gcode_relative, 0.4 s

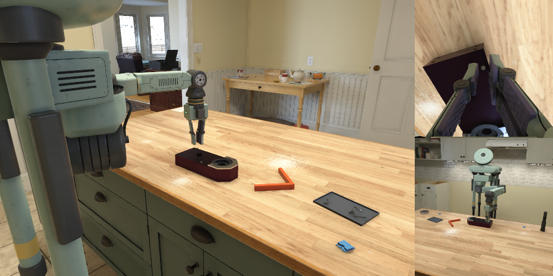R 768 264 846, 1 1 -100, 95 -30 0, 15. Base. Camera -4 -515 1222, 69 65 -32, 68 -73 -1

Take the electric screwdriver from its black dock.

G91 G1 X-0.2 Y0.1 Z24.5
